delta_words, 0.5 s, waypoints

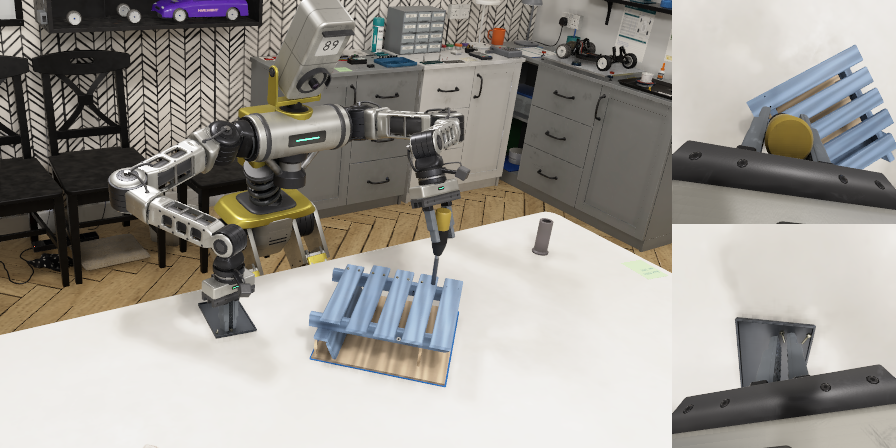R -175 926 1409, 0 100 0, -72 0 -69, 10. L 296 719 1510, 26 90 -35, -81 1 -58, 36. Base. Camera 944, 3 42 90, 100 -7 0

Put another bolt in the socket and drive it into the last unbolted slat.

R down 4 open 1 L down 7 near 1 tipaway 0 close 10 B500500500
